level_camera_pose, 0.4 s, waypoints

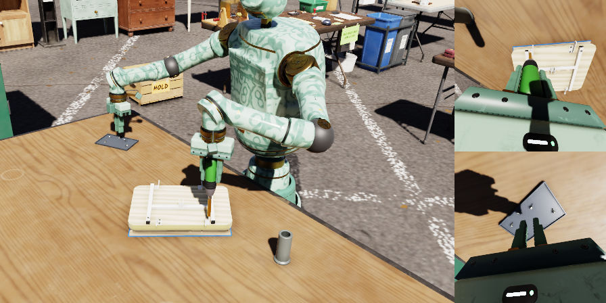R -396 792 1656, -1 100 -7, 67 -4 -74, 14. L -8 650 1079, 0 100 1, -98 0 22, 33. Base. Camera 849, 3 47 88, 100 -6 0
R401698664499600493567496426014 L498662520500600501402500522033 B500500500

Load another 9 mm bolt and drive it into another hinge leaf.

R397704667500600500539500408014 L498662520500600500402500522023 B499499500
